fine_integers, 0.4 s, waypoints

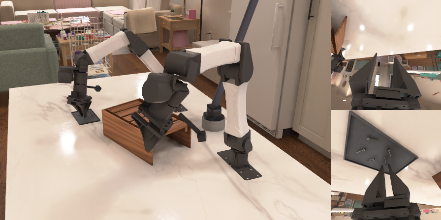R 506 -287 783, 17 18 -97, -77 64 -2, 14. L 415 395 957, 46 -38 -81, 65 76 1, 45. Camera 699 1231 1443, -33 -86 -40, -93 36 0
50613,-28679,78323,-12374,26257,1364,1392,41461,39500,95704,8720,23741,-2771,4540

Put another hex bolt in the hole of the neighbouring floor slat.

50847,-28640,77645,-12374,26257,1364,744,41452,39455,95693,8740,23792,-2735,4538
